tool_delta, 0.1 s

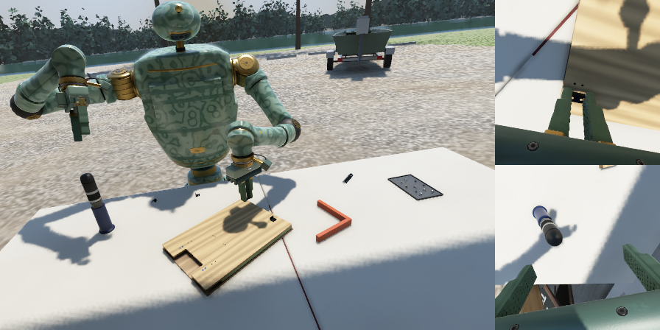R -490 211 719, 6 91 -42, 67 -35 -65, 110. L -46 475 748, -1 100 0, -74 0 -68, 15. Base. Camera 534, -4 44 90, 100 9 0

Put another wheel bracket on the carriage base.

R500500500 L501500502500500500485 B500500500
